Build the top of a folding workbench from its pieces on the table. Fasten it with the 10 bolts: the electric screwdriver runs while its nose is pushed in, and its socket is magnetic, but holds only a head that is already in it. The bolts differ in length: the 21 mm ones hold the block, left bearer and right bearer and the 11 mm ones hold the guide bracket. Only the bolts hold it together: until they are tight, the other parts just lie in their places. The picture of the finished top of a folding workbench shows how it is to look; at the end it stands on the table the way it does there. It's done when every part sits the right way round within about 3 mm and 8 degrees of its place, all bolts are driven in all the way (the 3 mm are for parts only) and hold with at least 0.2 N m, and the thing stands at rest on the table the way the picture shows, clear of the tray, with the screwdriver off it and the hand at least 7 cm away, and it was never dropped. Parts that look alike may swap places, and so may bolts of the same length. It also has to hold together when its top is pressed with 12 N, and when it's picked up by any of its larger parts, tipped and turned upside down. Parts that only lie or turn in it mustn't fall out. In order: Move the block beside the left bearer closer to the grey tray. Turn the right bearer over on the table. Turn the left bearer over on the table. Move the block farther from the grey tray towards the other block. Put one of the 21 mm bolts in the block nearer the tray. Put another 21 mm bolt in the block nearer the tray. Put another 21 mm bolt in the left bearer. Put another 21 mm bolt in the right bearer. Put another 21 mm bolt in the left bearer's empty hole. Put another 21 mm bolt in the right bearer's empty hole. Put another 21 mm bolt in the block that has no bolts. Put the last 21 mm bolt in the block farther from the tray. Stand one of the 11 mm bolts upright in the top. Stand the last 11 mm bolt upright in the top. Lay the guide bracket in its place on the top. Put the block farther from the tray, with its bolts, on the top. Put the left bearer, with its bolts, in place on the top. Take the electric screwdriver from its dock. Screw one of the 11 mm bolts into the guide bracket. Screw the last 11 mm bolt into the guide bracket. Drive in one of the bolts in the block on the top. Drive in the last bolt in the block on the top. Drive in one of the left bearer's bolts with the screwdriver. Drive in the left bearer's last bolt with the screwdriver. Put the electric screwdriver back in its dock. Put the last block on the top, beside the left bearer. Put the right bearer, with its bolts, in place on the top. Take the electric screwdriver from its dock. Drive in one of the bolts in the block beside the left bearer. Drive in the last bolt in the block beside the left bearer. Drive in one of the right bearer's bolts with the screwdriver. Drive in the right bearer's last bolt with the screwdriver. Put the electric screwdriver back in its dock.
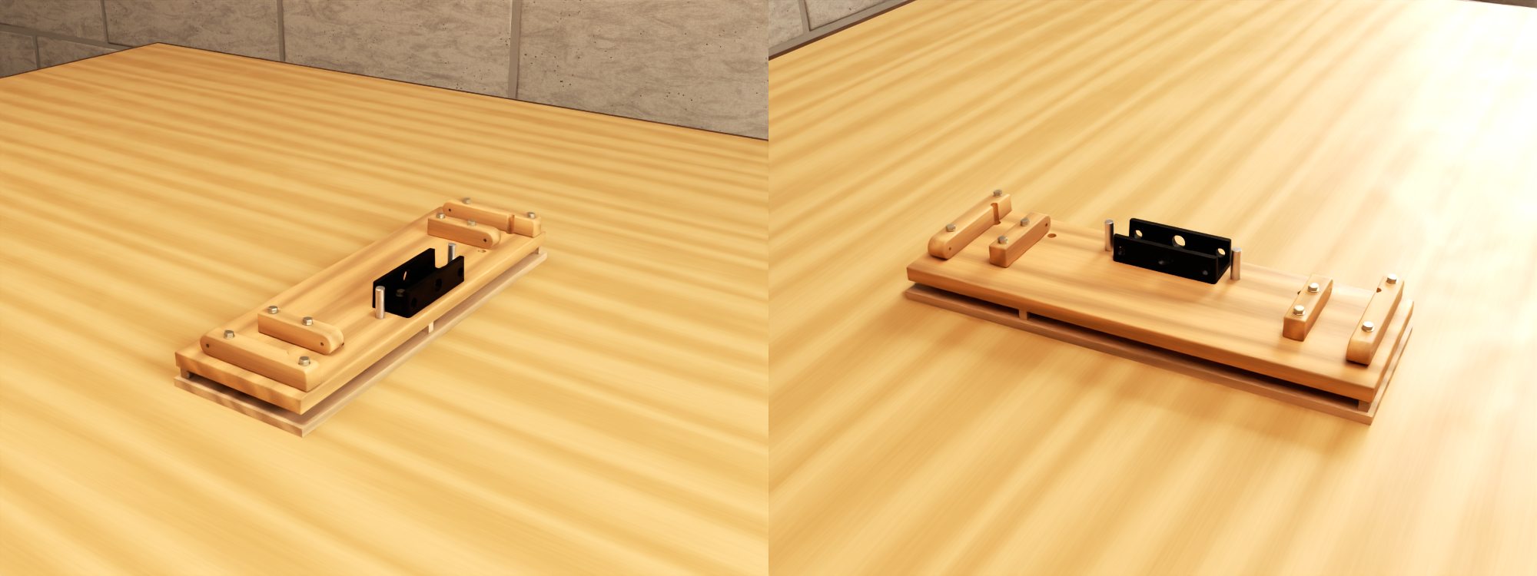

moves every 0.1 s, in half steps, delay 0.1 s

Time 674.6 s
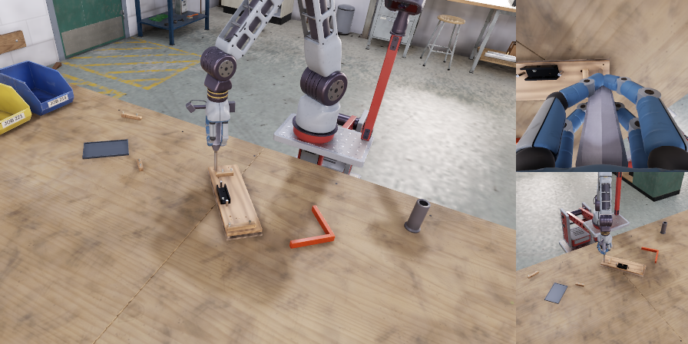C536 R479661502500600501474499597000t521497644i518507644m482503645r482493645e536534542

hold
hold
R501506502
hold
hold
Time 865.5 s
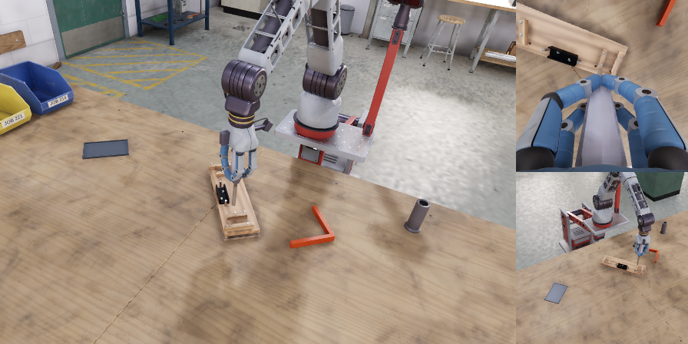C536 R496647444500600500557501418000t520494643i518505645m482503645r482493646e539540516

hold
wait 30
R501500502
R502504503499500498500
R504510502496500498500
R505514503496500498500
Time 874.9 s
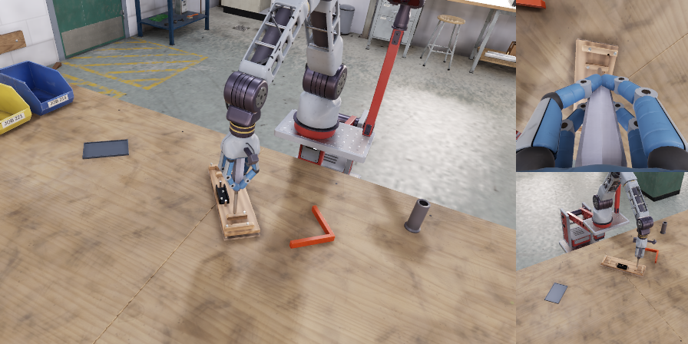C536 R497654446497600500409497459000t520494643i518505645m482503645r482492646e539541515

hold
hold
hold
hold
hold
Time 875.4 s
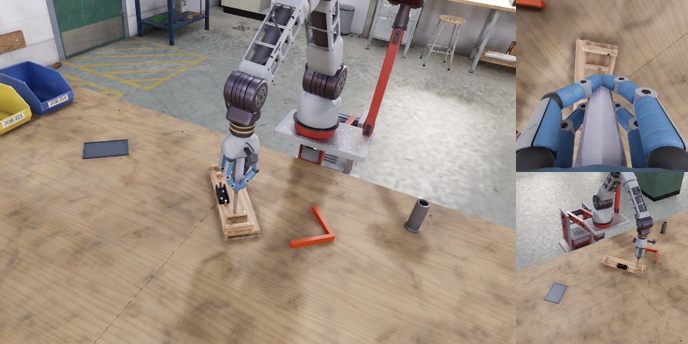C536 R497654446497600500409497458000t520494643i518505645m482503645r482492646e538541515

R500500500
R500502500
R500504500
hold
R500506500
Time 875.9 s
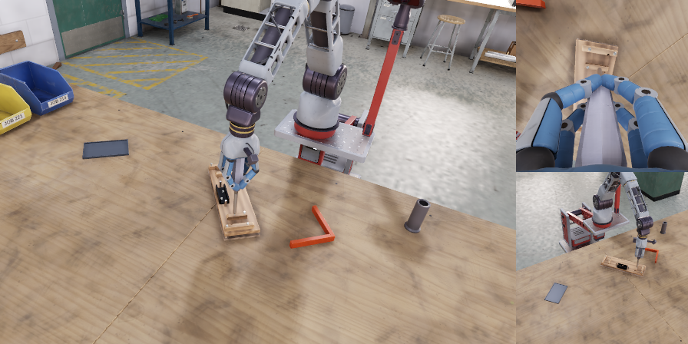C536 R497654446497600500409497458000t520494643i518505645m482502645r482492646e538541515

hold
hold
hold
R501506502
hold
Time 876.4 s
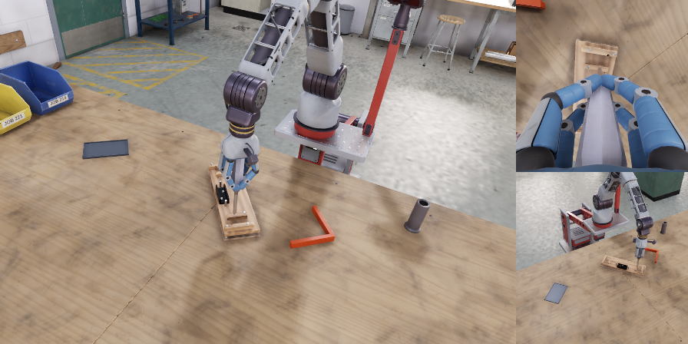C536 R497655445497600499409497458000t520494643i518505645m482502645r482492646e538541515

hold
R500506503
hold
hold
hold
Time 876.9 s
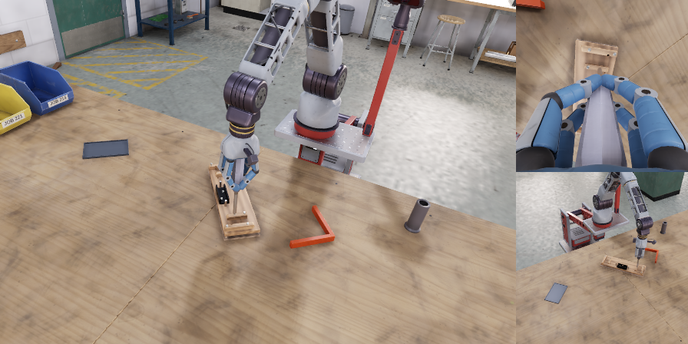C536 R497655446497600499409497458000t520494643i518505645m482502645r482492646e538541515

R501506502
hold
hold
hold
hold
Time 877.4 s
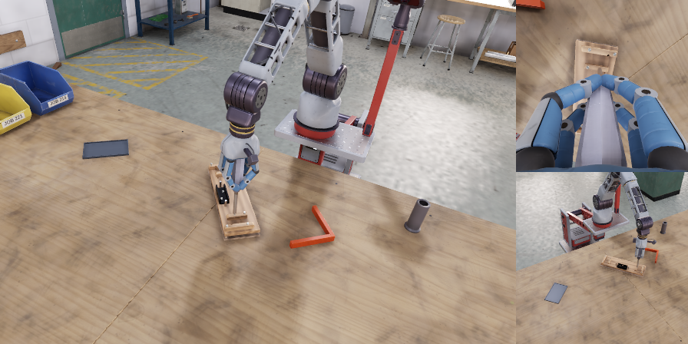C536 R497655445497600499409497458000t520494643i518505645m482502645r482492646e538541515

hold
R500506500
hold
hold
hold
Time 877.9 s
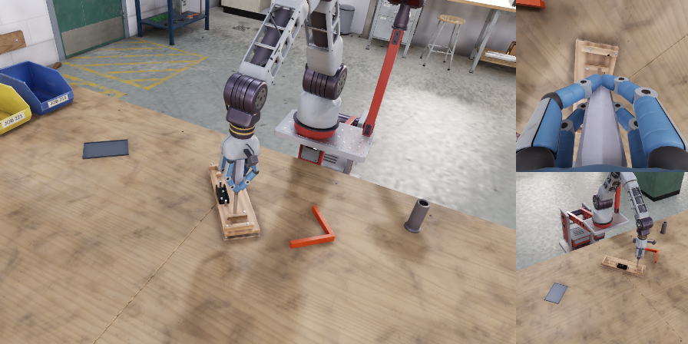C536 R497655446497600500409497458000t520494643i518505645m482502645r482492646e538541514

hold
hold
R500506500
hold
hold
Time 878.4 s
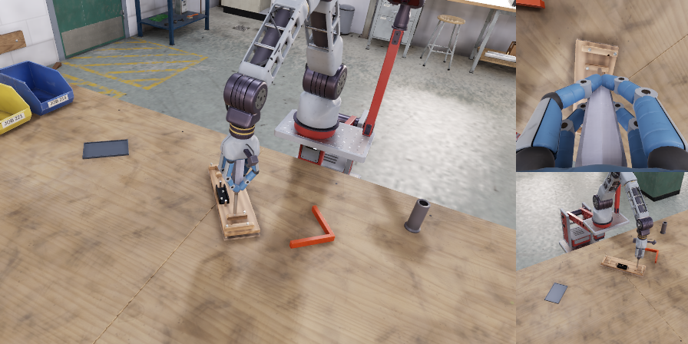C536 R497655446497600500409497458000t520494643i518505645m482502645r482492646e538541514

hold
R500506503
hold
hold
R500506500
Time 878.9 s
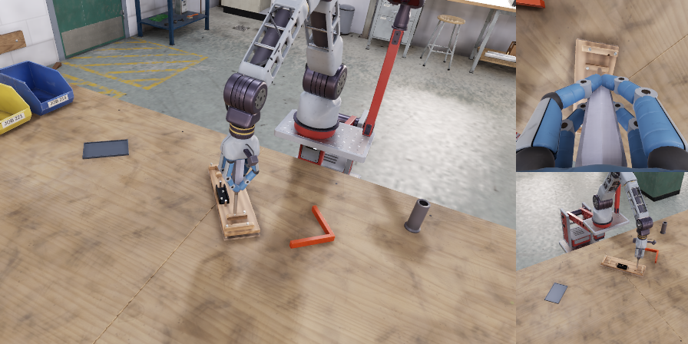C536 R497655446497600500409497458000t520494643i518505645m482502645r482492646e538541514

hold
hold
R500506500
hold
hold
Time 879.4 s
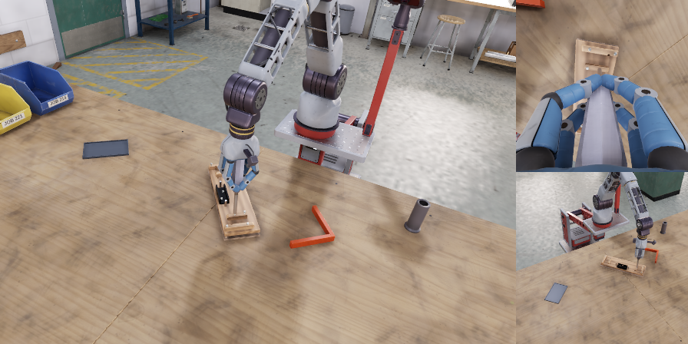C536 R497656446497600500409498458000t520494643i518505645m482502645r482492646e538541514

R500506500
hold
hold
hold
R500508500
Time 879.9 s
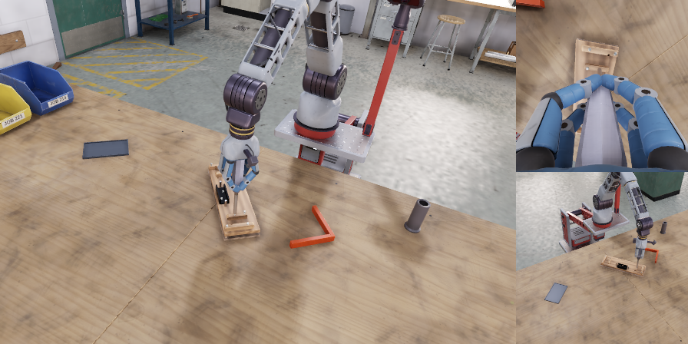C536 R497656446497600500409498458000t520494643i518505645m482502645r482492646e538541514

hold
R500506500
hold
hold
hold
